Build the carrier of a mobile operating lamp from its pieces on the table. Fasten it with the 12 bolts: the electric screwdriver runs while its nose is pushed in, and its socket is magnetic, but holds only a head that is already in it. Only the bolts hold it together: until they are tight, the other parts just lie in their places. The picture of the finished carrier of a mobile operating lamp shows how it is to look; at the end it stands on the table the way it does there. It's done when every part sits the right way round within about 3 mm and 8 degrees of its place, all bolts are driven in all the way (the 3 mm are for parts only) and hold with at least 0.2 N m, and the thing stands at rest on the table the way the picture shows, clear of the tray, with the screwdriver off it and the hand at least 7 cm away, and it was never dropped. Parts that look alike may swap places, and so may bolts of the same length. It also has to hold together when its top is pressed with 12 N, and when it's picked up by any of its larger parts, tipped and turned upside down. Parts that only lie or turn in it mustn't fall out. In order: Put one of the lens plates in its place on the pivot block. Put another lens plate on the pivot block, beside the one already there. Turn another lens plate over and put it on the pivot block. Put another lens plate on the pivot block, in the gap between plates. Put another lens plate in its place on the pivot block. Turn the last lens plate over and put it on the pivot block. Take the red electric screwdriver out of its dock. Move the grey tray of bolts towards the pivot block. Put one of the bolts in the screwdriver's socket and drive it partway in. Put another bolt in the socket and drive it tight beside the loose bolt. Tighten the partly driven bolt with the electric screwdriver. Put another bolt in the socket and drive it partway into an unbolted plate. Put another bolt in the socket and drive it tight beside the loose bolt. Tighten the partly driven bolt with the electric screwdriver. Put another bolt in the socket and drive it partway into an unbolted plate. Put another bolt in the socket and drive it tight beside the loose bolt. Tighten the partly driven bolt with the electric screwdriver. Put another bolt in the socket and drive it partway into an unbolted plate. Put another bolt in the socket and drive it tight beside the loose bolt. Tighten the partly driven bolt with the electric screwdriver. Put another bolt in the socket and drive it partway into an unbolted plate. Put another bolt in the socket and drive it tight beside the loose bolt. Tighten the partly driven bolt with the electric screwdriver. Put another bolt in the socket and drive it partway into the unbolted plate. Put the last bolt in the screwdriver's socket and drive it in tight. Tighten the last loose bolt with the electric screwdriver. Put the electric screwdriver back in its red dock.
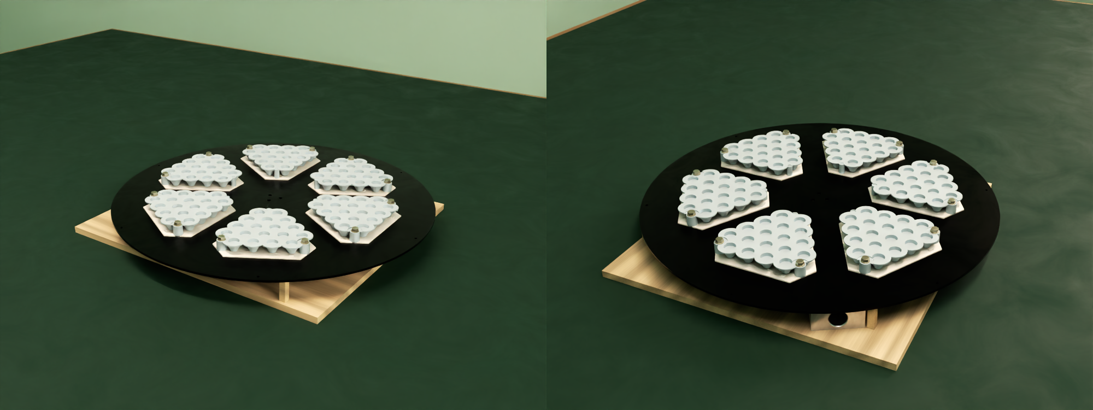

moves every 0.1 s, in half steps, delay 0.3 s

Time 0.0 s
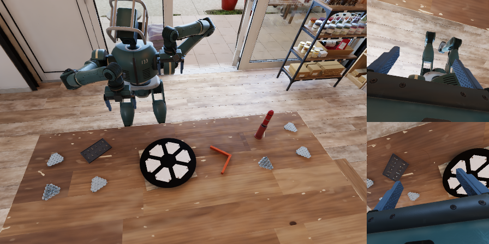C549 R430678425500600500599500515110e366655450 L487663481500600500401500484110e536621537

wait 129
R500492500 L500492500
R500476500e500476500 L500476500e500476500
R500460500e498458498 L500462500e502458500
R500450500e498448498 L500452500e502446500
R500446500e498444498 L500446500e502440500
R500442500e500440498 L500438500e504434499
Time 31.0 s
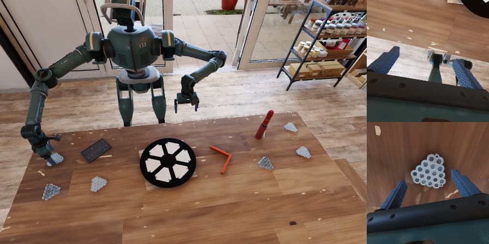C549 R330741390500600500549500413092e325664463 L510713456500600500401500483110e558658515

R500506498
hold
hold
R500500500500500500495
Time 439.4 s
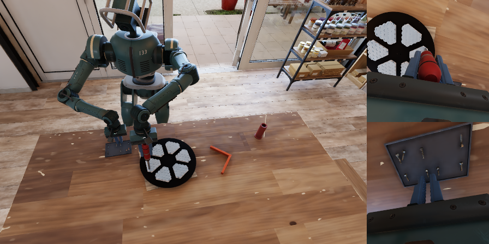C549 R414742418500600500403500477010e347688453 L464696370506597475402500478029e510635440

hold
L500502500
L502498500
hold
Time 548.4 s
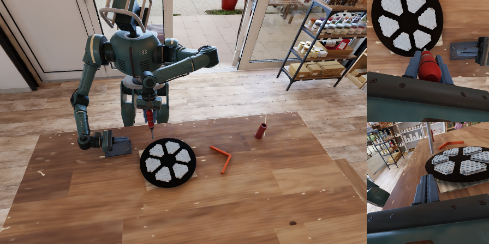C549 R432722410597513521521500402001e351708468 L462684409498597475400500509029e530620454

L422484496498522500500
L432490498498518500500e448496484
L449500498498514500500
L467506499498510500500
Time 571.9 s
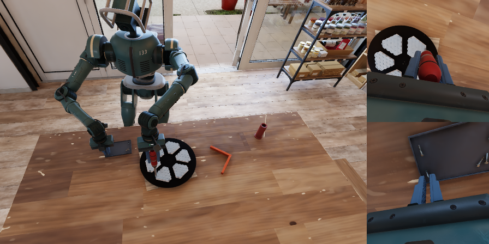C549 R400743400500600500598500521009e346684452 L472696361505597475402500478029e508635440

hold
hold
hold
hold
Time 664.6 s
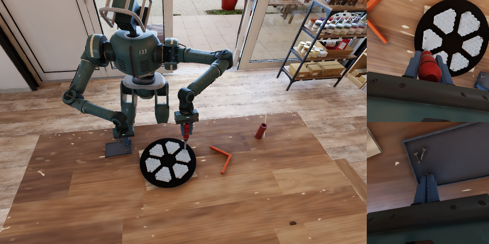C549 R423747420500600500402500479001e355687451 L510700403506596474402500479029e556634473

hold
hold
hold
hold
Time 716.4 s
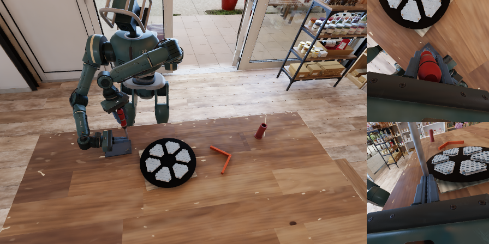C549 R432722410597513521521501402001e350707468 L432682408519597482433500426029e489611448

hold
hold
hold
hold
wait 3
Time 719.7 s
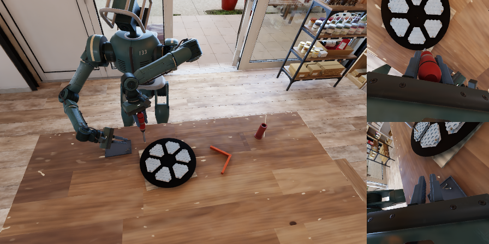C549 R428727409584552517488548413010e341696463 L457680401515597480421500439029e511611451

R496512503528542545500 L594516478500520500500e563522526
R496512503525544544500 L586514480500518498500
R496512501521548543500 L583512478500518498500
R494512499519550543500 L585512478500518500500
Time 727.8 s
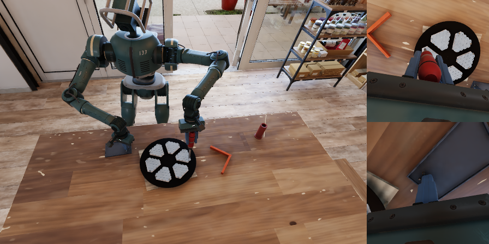C549 R424746410500600500406500535000e359680446 L515695386506597475402500478029e548631465

R483504497
R483504497
R483504497
R485504495
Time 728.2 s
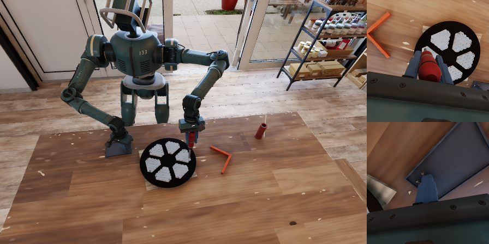C549 R422746409501600500406500535000e358680446 L515695386505597475402500478029e548631465

R489502496
R496498499
R500492500
R500488498500500500514
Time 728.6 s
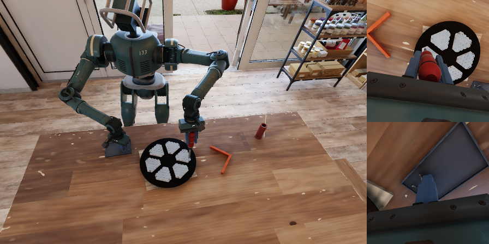C549 R419746408501600500406500535000e355680447 L515695386506597475402500478029e548631465

R502490498500506500510
R506494499500512500500
R512494498500522500500
R515492495500534500500
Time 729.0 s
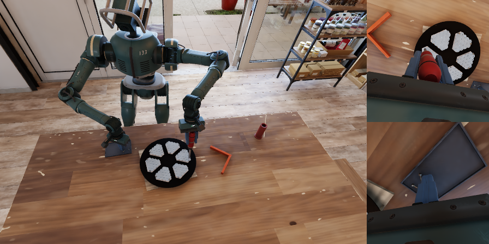C549 R419744408500600501406500535003e355679447 L515695386506597475402500478029e548631465

R513494495500532500500
R509496496500520500500
R506498499500510500500
hold
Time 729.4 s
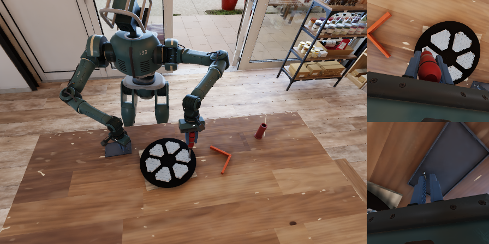C549 R421743407501600501415500553010e357679446 L515695386506597475402500478029e548631465

R500500500
hold
hold
hold
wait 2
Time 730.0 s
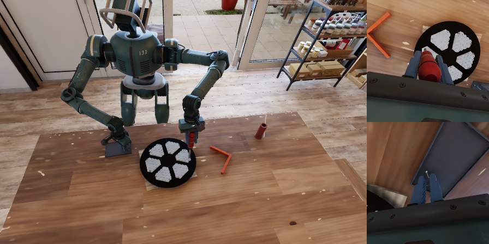C549 R422743407501600501419500558010e358680446 L515695386506597475402500478029e548631465

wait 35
R500500500500500500503
R502500502500496500500
R503500504500492500497
R501500504500490500500
R500500502500492500500
hold
hold
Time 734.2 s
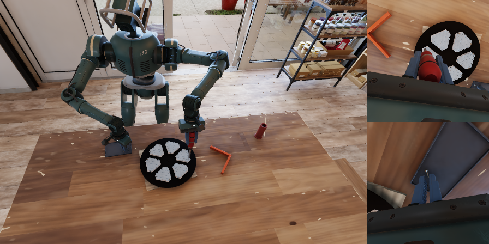C549 R423743407501600501417500555007e358680446 L515695386506597475402500478029e548631465

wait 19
L500500500
L502502500
L502504500
L500504502
L500502502
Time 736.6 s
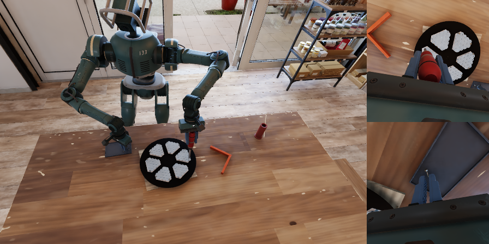C549 R423743407500600501415500553007e358680446 L515695386505597475402500478029e548631465

L500500500
L500500498
L500502500
hold
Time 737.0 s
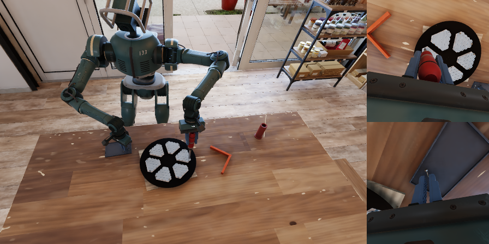C549 R423743407500600501415500553007e358680446 L515696386505597475402500478029e549631465

L500502502
hold
hold
hold
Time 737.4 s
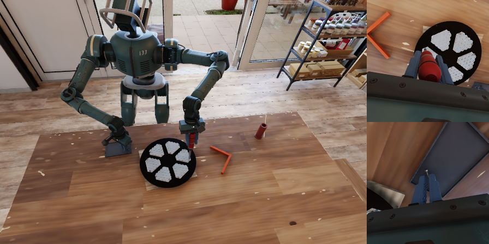C549 R423743407500600501415500553007e358680446 L516697386506597475402500478029e549632465

hold
hold
hold
hold
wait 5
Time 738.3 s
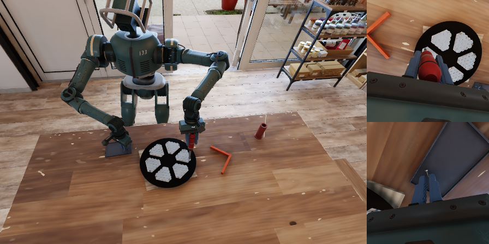C549 R423743407500600501415500553007e358680446 L516697386506597475402500478029e549632465

L498502500
L498504498
L498506500
L498504500
L500504500
L500502500
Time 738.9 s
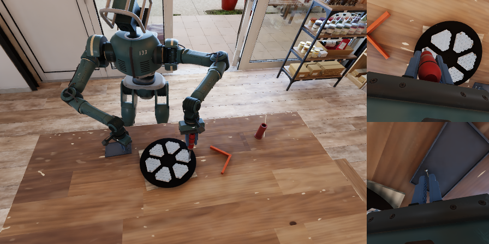C549 R423743407500600501415500553007e358680446 L515698386506597475402500478029e548632465

hold
L498502500
hold
hold
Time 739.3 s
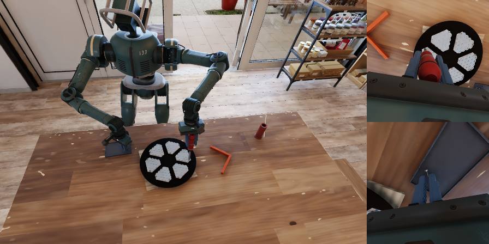C549 R423743408500600501415500553007e358680446 L515699386506597475402500478029e548632465

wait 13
R498502500 L500504502
R498504502500498500500 L501506504
R500508502500496500500 L501508504
R502512500500494500500 L502510502
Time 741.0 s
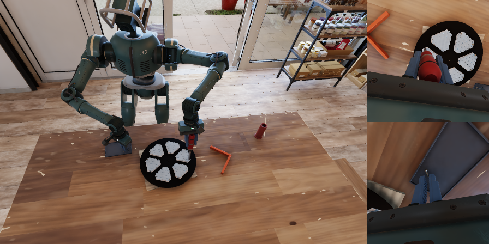C549 R423743408500600501415500553007e358680446 L515699386506597475402500478029e548632464

R502514500
R500514500
R500510500 L500508502
R500506500
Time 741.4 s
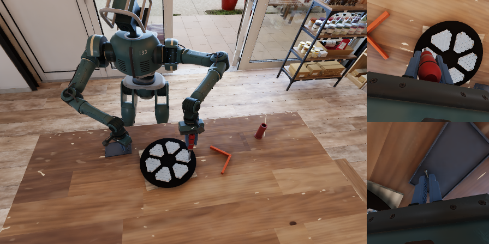C549 R422744408501600501414500551007e359680446 L515699386506596474402500478029e549633465

hold
hold
R500502498500500500503
R500502498500500500503
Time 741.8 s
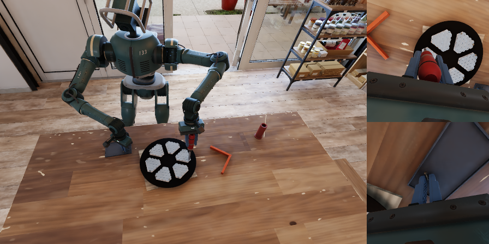C549 R422747408501600501414500550007e359681446 L515699386506596474402500478029e549633465

R498502498500500502497 L502508502
hold
hold
R497502496 L500508502
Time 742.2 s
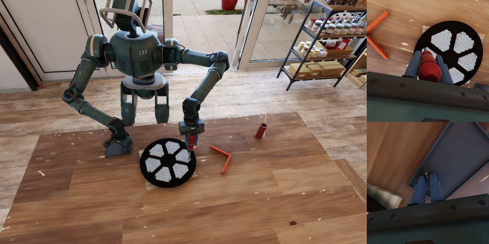C549 R423747408501600501414500550010e359681446 L515699386506596474402500478029e549633465

R497502495 L500510502
R497502495
R497502496
R497502496
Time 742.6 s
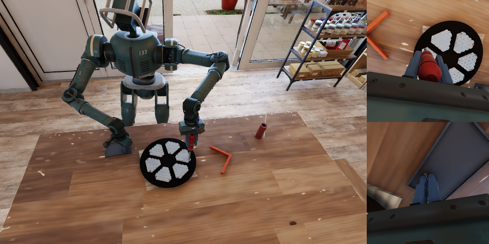C549 R422747408500600501413500550004e359681446 L515699386505596474402500478029e549633465

R497500496500500500495
hold
hold
L502506502
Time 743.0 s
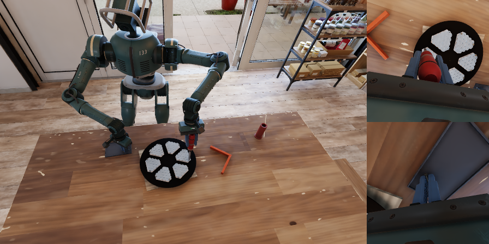C549 R422747407500600501413500550004e359681446 L515700386505596474402500478029e549633465

hold
L500508502
hold
L500508502
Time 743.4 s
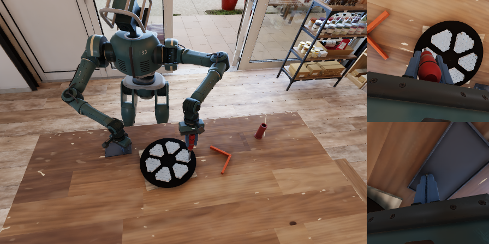C549 R421747407500600501413500550001e359681446 L515700386505596474402500478029e549633465

hold
hold
hold
hold
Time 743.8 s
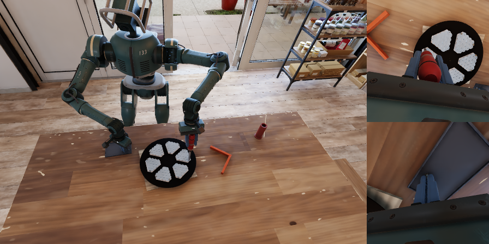C549 R421747407500600501413500550001e359681446 L515700386505596474402500478029e549633465

L502508502
hold
hold
hold
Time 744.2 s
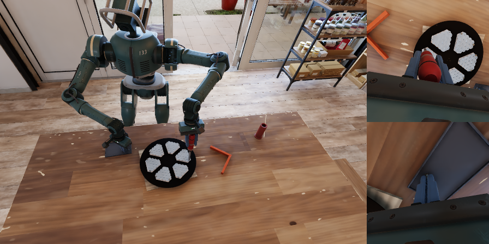C549 R421747407500600501413500550001e359681446 L515700386505596474402500478029e549633465

hold
hold
hold
hold
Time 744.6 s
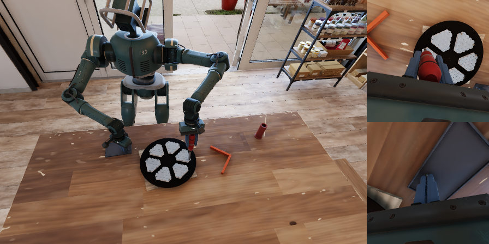C549 R422747407500600501413500550001e359681446 L515700386505596474402499478029e549633465

hold
R500498500 L500508502
R500494500 L500510502
R500486500 L498512502
R500474502500498498500
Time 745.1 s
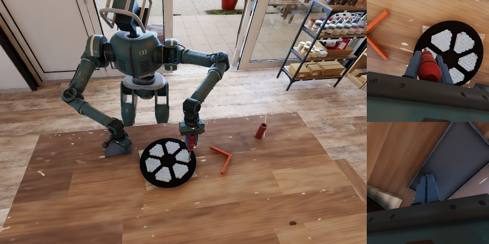C549 R421746407500600501413500550001e359681446 L515700386505596474402499478029e549633465

R502468502501492496500
R504468501502482489500
R508472500502470481500
R508482500501458473500
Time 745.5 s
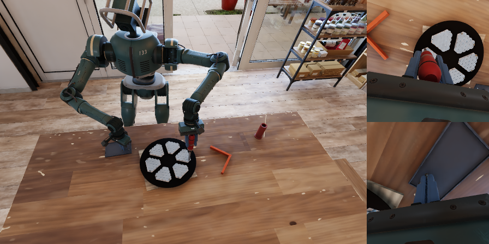C549 R422742407501600500413501549001e358679446 L515700386506596474402500478029e549633465

R508488500499450467500
R511490502497446464500
R511490504492444461500
R511490504487444460500
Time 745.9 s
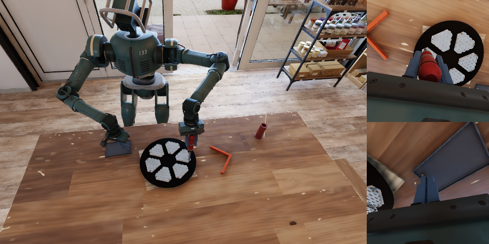C549 R423737407517599503404515525001e353678447 L515701386506596474402500478029e549633465

R511488502486448460500
R511488502481450459500
R509488502479450459500
R506490501477454460500
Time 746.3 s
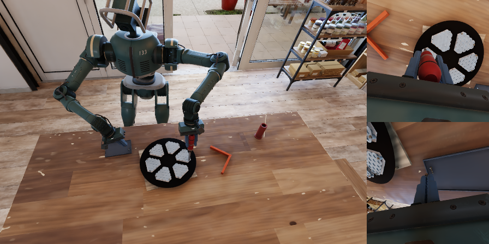C549 R426734408542590508411543483001e346682451 L515701386506596474402500478029e549633465

R509490502473458459500 L500510502
R509488502471460457500
R509486502466462456500
R507486505464464456500
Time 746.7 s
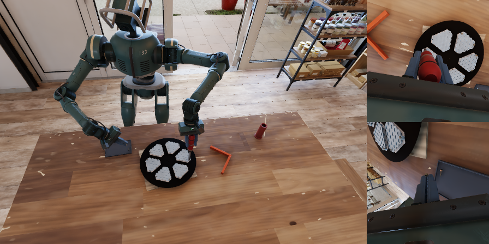C549 R428732408564576513440560447001e342687456 L515701386506596474402500478029e549633465

R507486505462466455500 L500510502
R509486502460470453500
R509488502458474454500
R507486503456476454500
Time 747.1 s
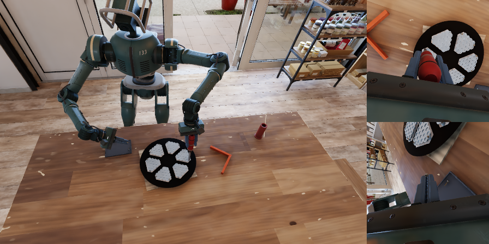C549 R430728409582555517479556420001e341694461 L515701386506596474403500478029e549633465

R502486502456480454500 L502510502
R504486501459486460500
R504490501467490468500
R502492500477494478500
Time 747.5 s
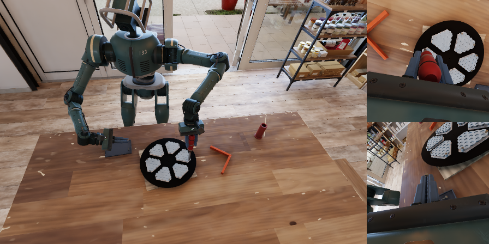C549 R431725410593530519511527404001e345702465 L515701386506596474402500478029e549633465

R502494500487496486500
hold
R500500500500500498500
hold
